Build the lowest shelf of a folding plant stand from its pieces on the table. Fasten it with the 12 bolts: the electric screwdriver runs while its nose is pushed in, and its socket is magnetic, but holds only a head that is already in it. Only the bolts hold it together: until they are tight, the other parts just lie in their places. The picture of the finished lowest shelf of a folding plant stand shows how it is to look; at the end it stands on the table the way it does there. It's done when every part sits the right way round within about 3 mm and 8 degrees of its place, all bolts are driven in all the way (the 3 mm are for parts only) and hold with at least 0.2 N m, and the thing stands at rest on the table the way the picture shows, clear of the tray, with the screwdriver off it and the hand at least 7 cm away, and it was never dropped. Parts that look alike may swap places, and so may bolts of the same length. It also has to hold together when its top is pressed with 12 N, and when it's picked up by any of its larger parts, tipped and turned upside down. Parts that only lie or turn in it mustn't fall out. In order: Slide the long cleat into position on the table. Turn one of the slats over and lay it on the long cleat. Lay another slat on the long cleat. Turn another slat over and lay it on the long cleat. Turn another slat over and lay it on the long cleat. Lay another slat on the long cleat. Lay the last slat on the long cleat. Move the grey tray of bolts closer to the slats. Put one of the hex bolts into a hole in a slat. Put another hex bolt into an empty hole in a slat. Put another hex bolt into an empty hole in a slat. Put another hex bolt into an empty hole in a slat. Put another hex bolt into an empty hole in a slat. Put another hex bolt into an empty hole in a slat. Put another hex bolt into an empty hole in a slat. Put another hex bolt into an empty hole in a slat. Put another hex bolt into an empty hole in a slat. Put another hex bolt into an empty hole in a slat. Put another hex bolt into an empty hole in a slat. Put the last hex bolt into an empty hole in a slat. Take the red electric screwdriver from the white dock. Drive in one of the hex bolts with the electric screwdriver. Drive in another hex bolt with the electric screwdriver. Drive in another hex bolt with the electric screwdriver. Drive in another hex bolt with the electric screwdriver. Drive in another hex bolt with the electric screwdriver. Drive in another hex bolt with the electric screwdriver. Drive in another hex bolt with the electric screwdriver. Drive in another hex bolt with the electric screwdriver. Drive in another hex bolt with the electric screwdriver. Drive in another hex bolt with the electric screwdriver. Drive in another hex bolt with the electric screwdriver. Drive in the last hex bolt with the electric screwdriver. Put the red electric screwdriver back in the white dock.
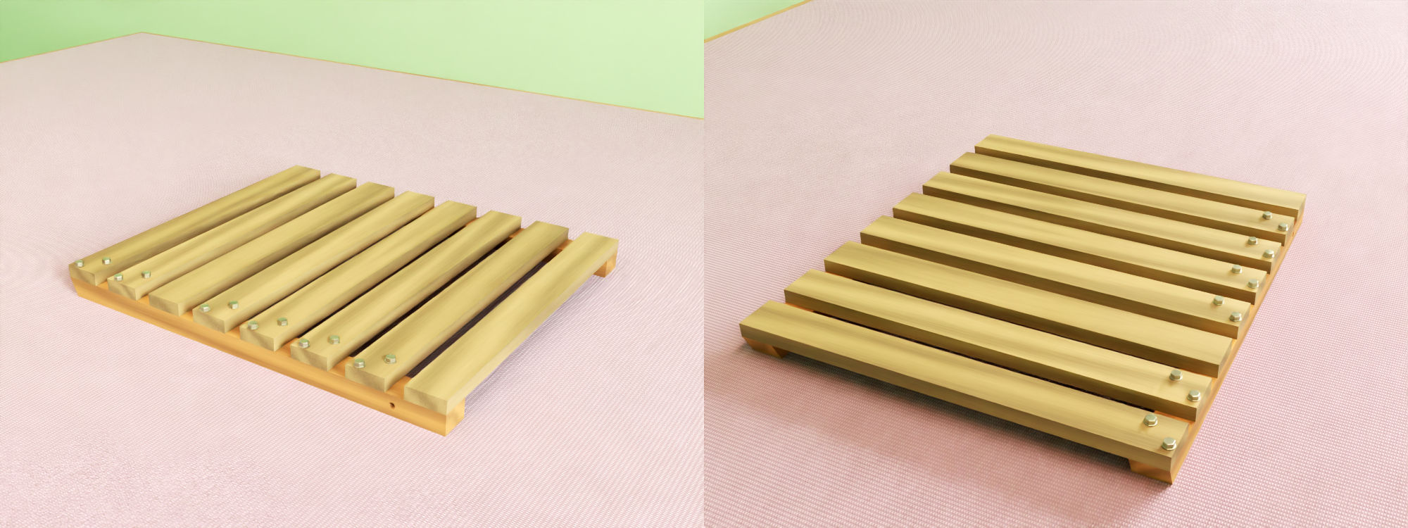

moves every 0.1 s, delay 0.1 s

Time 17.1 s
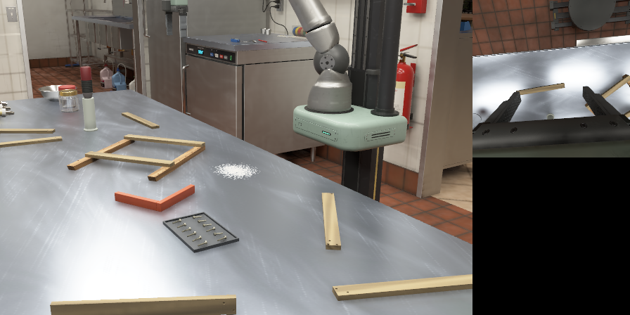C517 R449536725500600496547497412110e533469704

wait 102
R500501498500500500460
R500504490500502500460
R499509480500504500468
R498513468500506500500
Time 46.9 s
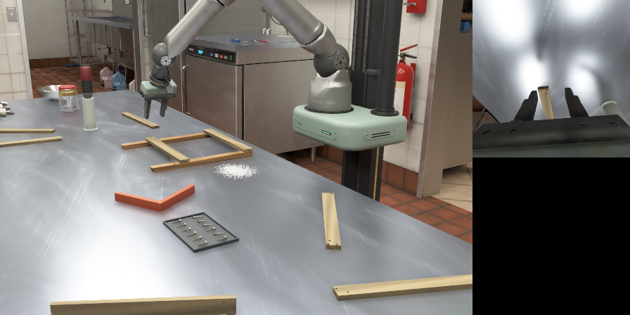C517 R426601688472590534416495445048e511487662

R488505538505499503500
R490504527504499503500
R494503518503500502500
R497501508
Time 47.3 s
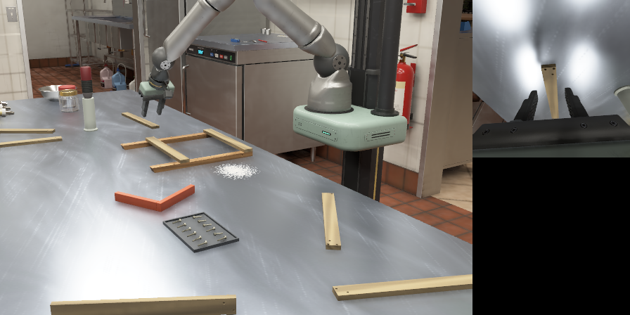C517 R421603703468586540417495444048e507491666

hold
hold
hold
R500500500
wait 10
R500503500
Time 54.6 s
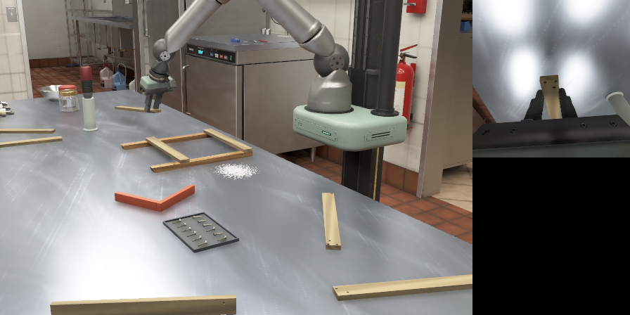C517 R422599702469590529426496433026e508486676

R504476493493485492500
R504477493494485491500
R504478492494485491500e506495524
R505479493494485491500
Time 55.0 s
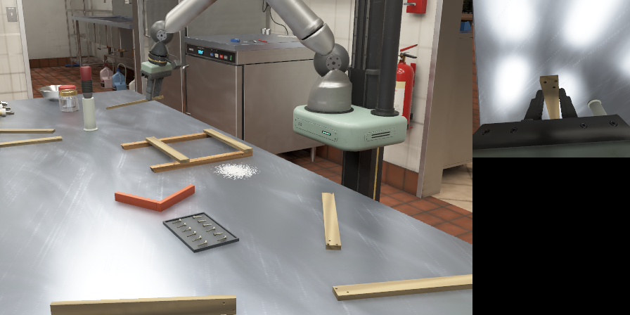C517 R425586698477597512446497416026e514481689

R506481494495486491500
R505482493496486491500
R504482493497485490500
R504483493497485490500
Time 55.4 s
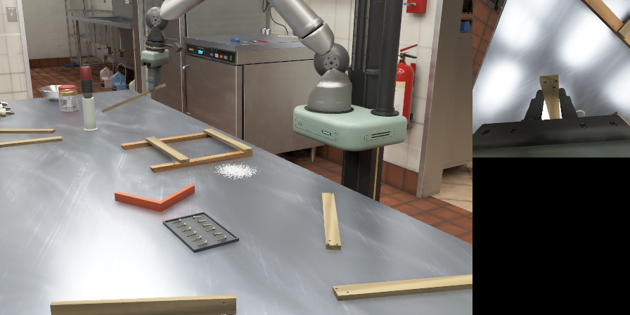C517 R429577695489599501465497406026e515480696

R505483493497486490500
R505483494498486490500
R504484494499485489500
R504485494500485489500
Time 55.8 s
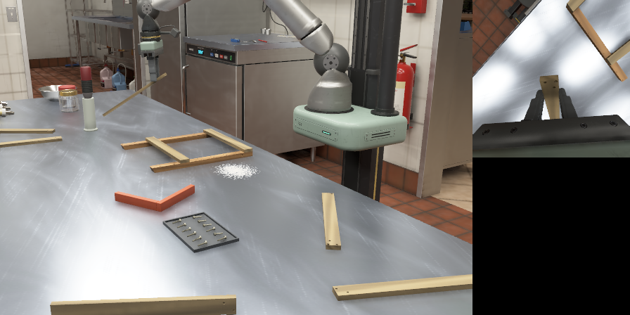C517 R432569692505600497487497401026e513482698

R504485494500485490500
R504485494501486490500
R503486495502486490500
R504487495502485490500
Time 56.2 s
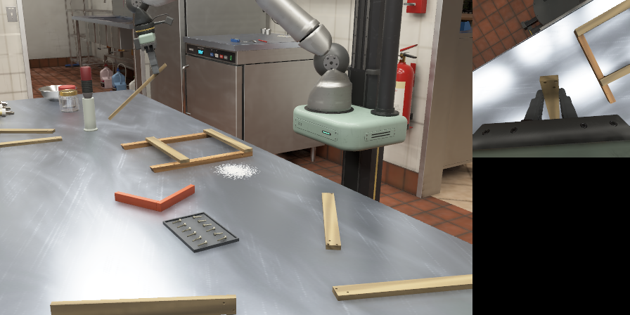C517 R434562690521598501509499400026e508487696

R505488495502485490500
R505488495503485490500
R505489495504486490500
R505489494504486490500
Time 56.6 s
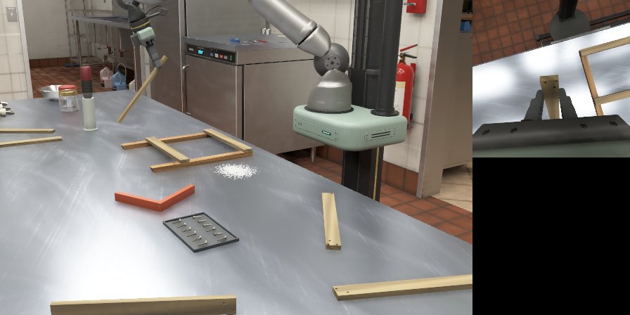C517 R437556689535593511532499405026e503492692

R505489494505485491500
R504490494506485491500
R504490494506485491500
R504492494506485491500
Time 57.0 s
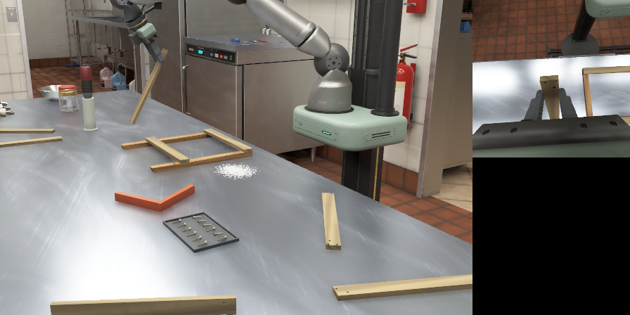C517 R440551687544586527552500415026e500495686

R505492494507486492500
R504493494507486493500
R504494493507485493500
R504496494508485493500
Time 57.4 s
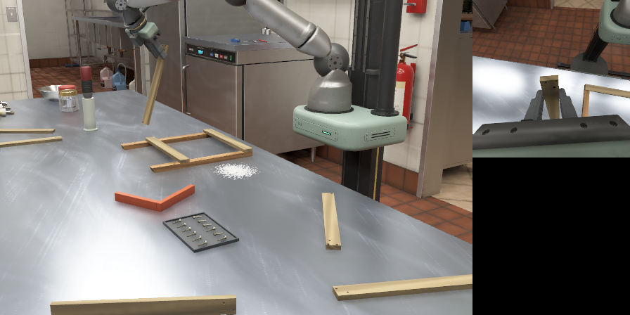C517 R441548685545578543568501427026e499496680

R504498495509485494500
R504500495509485495500
R504502494509485495500
R503505494509485495500
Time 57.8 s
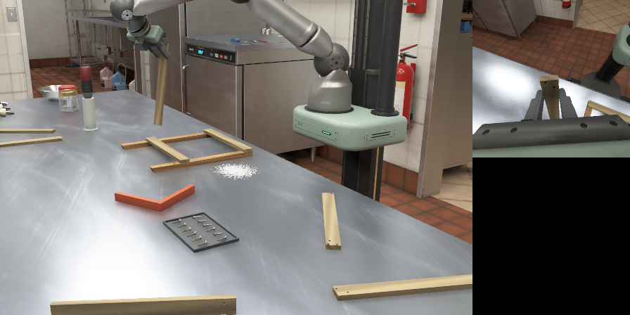C517 R444547683539565565585502447026e502494674

R503506494509486495500e508494484
R503507494508488496500
R503509495506490497500
R501511498503494499500
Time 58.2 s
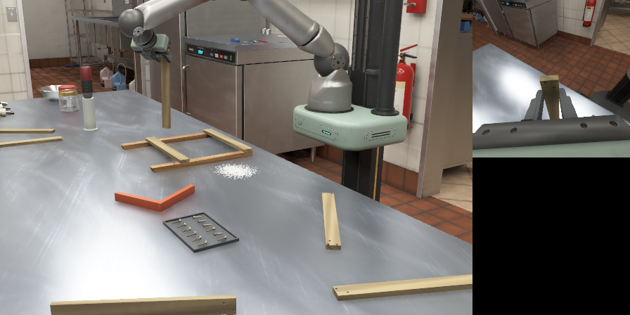C517 R445550681528554579594501466026e505492668

R500511499501497500500
R500507499
R500502500
hold
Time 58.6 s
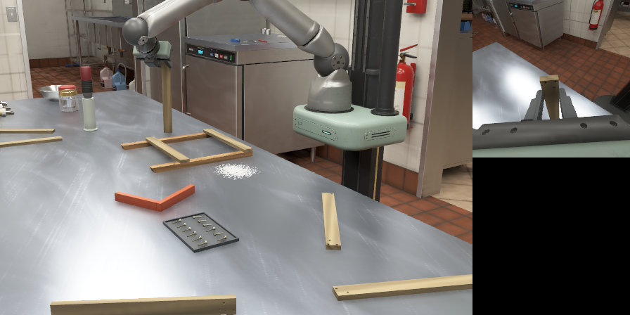C517 R445553681525552582595502470026e505492666

hold
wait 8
R500501500
R500502500
R500503500
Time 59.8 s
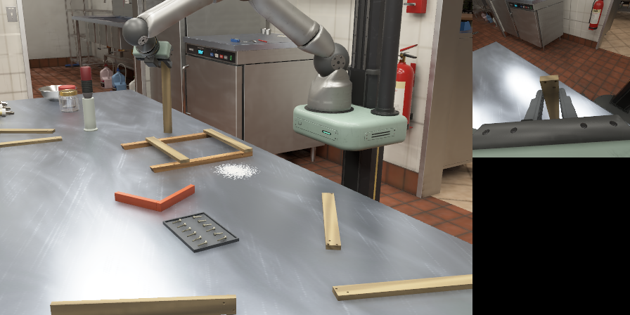C517 R445554681525552582595502470026e505492666

R500504499
R500503499
hold
R500502500
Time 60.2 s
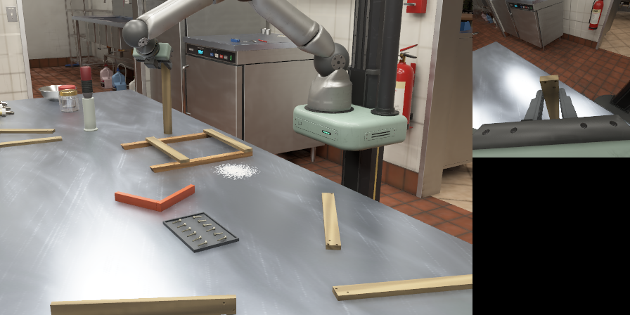C517 R445554681525552582595502470026e505493666

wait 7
R500502500500500500518
hold
hold
hold
hold
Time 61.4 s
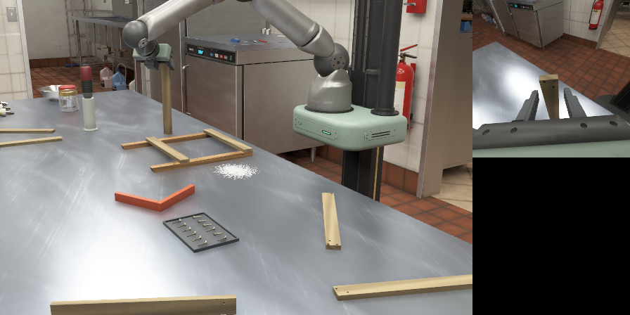C517 R445555681525552582595502470044e504493666

R500500500497500500500
R500500500493500502500
R500500501489500503500
R500500500485500504500
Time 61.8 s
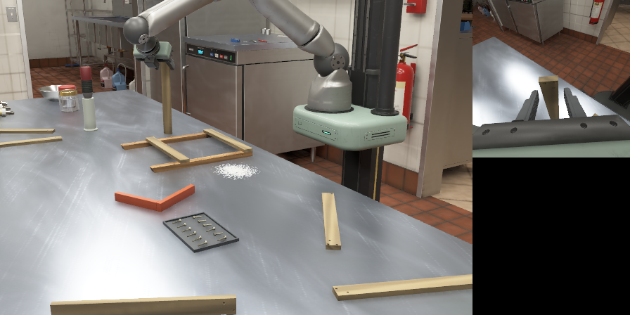C517 R445555681524558578595501470044e505491667

R500500500483500504500
R500500500483500505500
R499500499483500505500
R500500500482500504500
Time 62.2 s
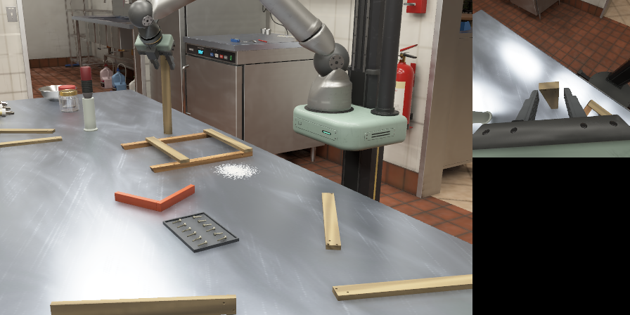C517 R445556681519577561595500470044e510484675

R500501500482500504500
R500500500482501505500
R500499499482500505500
R500499500483500505500
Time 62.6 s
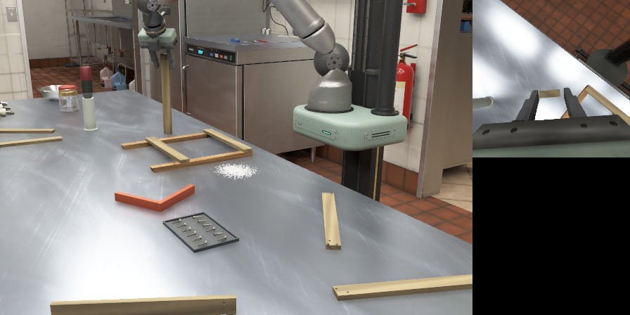C517 R445556681514592538595498469044e516478683

R500500500483500505500
R499500500482500505500
R500499500482500504500
R500499499483500504500
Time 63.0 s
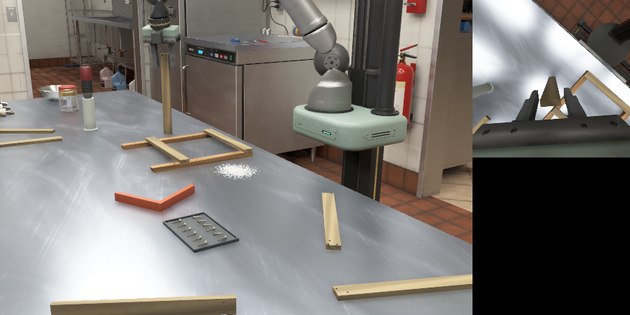C517 R445557681507599516595498470044e522474691

R500499499483500505500
R501499500482500505500
R500499500482500505500
R500499500482500505500
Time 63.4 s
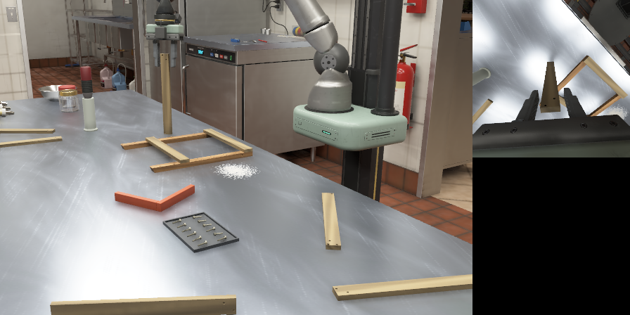C517 R445557681499599486596496471044e528471699

R500499499483500504500
R500499499483500504500
R500500499482500505500e507504524
R500499500482500505500
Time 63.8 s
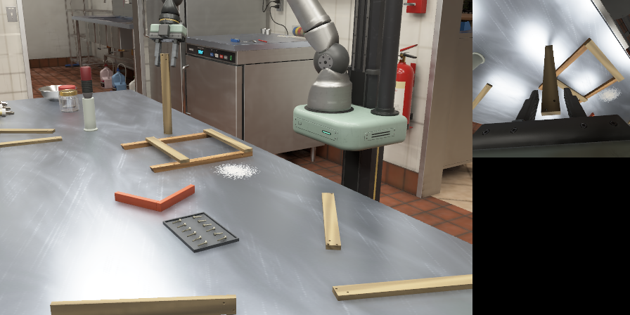C517 R445557680493592460596496472044e531470707

R500498500483500504500
R500498499483500504500
R500499500482500505500
R499498501482500505500
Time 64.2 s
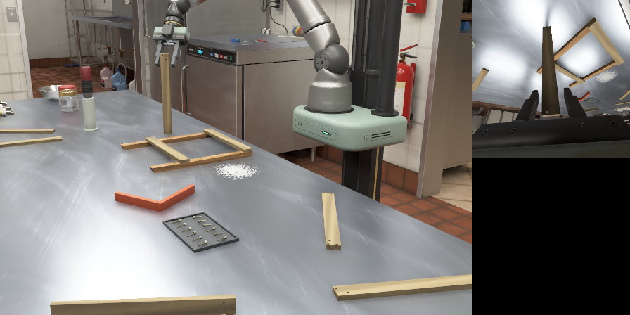C517 R445556680487577438596495473044e533473717

R500498500482500505500
R500498499482500505500
R500499500483500504500
R500499500483500504500
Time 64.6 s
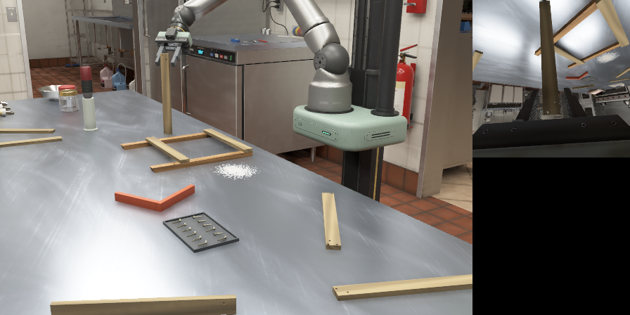C517 R445556679482557420597495475044e534479730

R500498500482500505500
R501498501482500505500
R501498501483500505500
R500498500483500505500
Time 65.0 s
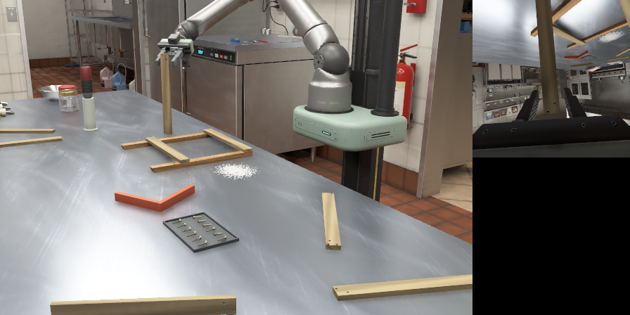C517 R445555679478532408597496476044e534488743

R499498501483500505500
R500498501483500504500
R501498501486500503500
R500499501489500503500
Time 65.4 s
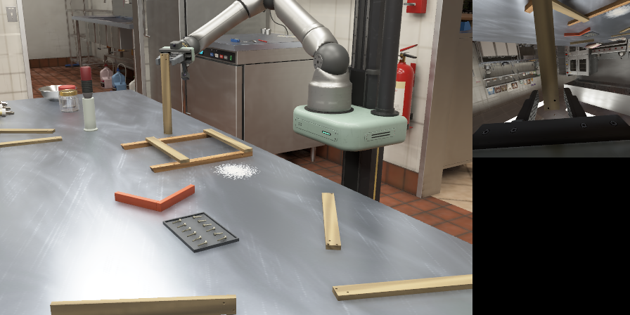C517 R444554679477509403597496477044e533502754

R500500500494500502500
hold
hold
R500500500
